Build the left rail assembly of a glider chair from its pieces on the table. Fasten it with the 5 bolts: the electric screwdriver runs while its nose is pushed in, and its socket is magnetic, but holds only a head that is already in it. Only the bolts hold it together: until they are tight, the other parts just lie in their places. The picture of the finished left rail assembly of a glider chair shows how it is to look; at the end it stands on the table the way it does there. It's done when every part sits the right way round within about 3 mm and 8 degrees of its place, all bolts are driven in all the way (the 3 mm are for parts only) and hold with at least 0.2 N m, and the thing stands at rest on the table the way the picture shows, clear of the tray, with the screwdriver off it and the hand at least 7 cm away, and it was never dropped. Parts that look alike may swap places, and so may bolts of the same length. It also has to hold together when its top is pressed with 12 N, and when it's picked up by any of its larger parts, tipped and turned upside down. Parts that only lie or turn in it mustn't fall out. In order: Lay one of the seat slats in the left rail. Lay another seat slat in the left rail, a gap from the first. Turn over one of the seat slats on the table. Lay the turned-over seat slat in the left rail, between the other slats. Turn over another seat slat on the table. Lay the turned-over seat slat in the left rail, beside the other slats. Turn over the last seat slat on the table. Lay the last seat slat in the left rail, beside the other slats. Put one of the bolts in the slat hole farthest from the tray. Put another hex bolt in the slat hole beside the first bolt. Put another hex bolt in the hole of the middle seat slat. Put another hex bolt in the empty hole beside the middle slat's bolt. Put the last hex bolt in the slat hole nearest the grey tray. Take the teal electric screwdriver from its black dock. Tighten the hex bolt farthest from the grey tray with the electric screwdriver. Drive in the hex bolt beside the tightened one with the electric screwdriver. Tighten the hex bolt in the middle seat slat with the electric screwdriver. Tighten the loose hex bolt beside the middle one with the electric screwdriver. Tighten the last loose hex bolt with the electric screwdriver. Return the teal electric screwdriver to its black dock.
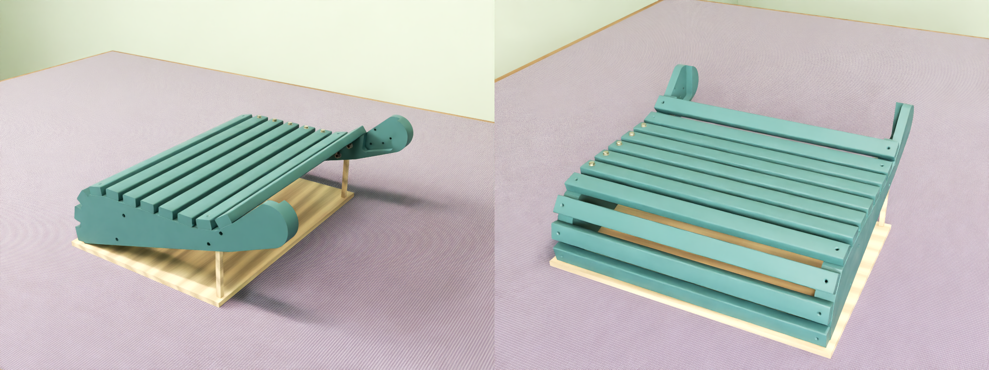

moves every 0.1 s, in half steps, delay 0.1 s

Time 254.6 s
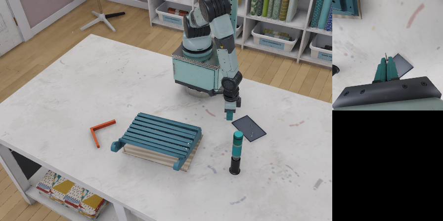C544 R554798543501600500527500596007e536662561

R452476480500566502500
R451478478500564500500
R451480478500564500500
R452482480500564500500
R452484480500566500500
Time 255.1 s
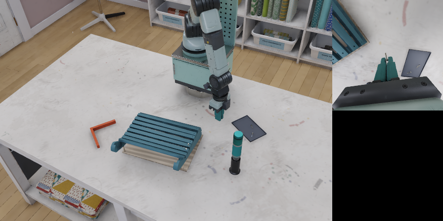C544 R543793538500600500572499569007e529658563

R450486481500566500500
R451486478500564500500
R451486478500566500500
R454486480500564500500
R452488480500566500500
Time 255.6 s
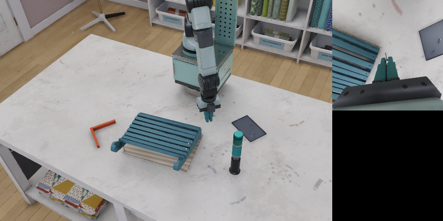C544 R529789532501600500599499511007e522656566

R451488478500566502500
R453490478500564502500
R454492480500564500500
R449494479500566500500
R450494481500566500500
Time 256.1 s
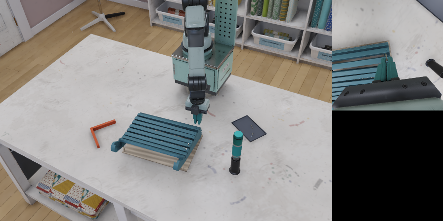C544 R518787527501600500591499459007e519656566

R451496478498566500500
R454500480500564500500
R452500480500564500500
R452502480500566500500
R451504478500566500500
